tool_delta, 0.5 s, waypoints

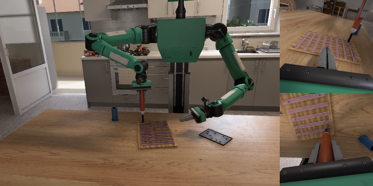R -4 442 1177, 0 100 1, -100 0 -4, 29. L 220 527 1063, -97 21 -13, -13 0 99, 2. Base. Camera 606, -1 32 95, 100 4 0

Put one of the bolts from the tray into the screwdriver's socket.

R500500503500500500471 L500499503500501500498 B500500500
